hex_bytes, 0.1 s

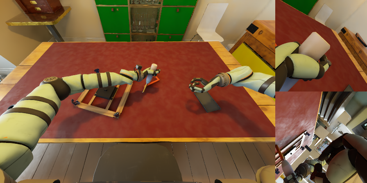R 267 371 297, -80 23 56, -54 15 -83, 1, tips 14 29 90, 15 50 92, 6 37 62. L 132 391 372, 96 14 -24, -20 -24 -95, 0, tips 30 -55 85, 16 -29 60, 4 -28 60. Base. Head 0 46. Camera 541, 0 84 55, 100 0 0

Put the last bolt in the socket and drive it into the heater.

800800800800800800FAE80080080080080080080080080081F80F7F2800800800FFF800800800800800800800800800800800800800800
